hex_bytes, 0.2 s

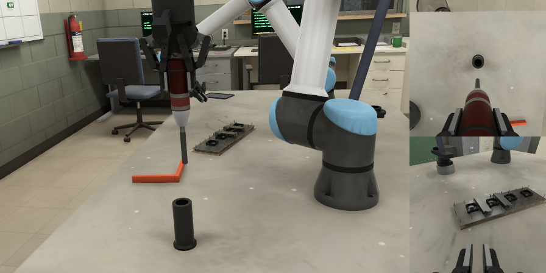R -31 353 1611, 55 50 -67, -77 0 -63, 12. L -55 129 759, 1 100 2, -98 0 19, 36. Camera 463, -2 31 95, 100 5 0

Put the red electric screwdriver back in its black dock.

800801800800800800DC09327F48627F28077EDB00
